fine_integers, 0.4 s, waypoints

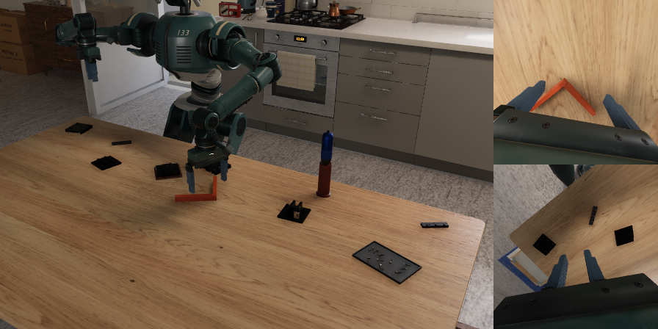R 330 -229 1023, 0 1 -100, 34 94 1, 32. L 513 440 836, 0 0 -100, 95 -32 0, 110. Base. Camera 1559 1226 1551, -76 -47 -45, -52 85 0
33026,-22941,102261,-5451,-30931,-116,3172,51286,44010,83601,25558,18255,57,10984,0,0,0

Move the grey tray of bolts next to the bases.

33053,-22920,102259,-5449,-30927,-108,3172,51312,44013,83565,25560,18255,49,10984,99,4787,0
